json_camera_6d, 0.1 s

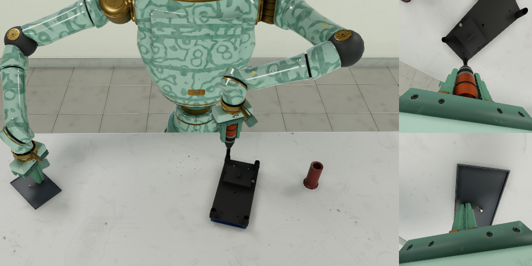R -521 146 1233, -1 69 72, -37 67 -64, 3. L 94 9 1182, -1 69 73, -94 25 -24, 37. Base. Camera 1772, 1 -69 -72
{"right": {"position": [-0.521, 0.146, 1.233], "rotation": [0.928, 0.276, -0.252, -0.374, 0.670, -0.642], "gripper": 0.003}, "left": {"position": [0.094, 0.009, 1.182], "rotation": [0.345, 0.683, -0.644, -0.938, 0.246, -0.242], "gripper": 0.037}, "base": [0.000, 0.000, 0.000]}

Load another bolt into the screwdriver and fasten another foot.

{"right": {"position": [-0.521, 0.147, 1.234], "rotation": [0.928, 0.276, -0.252, -0.374, 0.671, -0.640], "gripper": 0.000}, "left": {"position": [0.094, 0.012, 1.185], "rotation": [0.343, 0.684, -0.644, -0.939, 0.242, -0.243], "gripper": 0.000}, "base": [0.000, 0.000, 0.000]}
